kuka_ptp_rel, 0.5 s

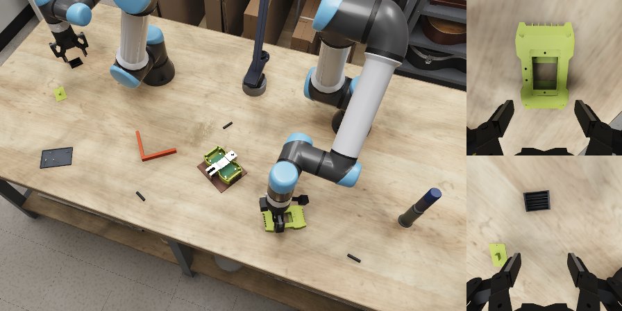R joints -95 -19 142 122 90 -143, 170 -719 111, 0 1 -100, -74 67 0, 68. L joints 5 16 119 135 90 -59, 541 245 56, 0 0 -100, 89 45 0, 85. Camera 1011 281 1221, -47 -18 -86, -34 94 -1

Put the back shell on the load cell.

R: PTP_REL {A1 -5.35, A2 15.05, A3 -2.09, A4 12.77, A5 0.13, A6 -10.20}
